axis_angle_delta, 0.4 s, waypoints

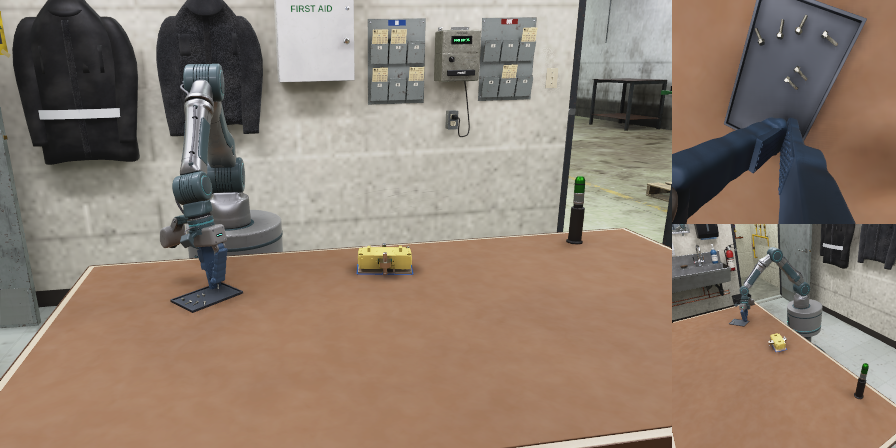R 542 275 18, 6 22 -97, -28 -93 -23, 0. Base. Camera 1638 1038 550, -89 -35 -28, -36 93 -2

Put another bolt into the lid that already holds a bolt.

position: -0.2 -0.4 0.2; rotation: -0.98 -0.19 0.01 0.9; gripper: 0.5
base: 0.0 0.0 0.0
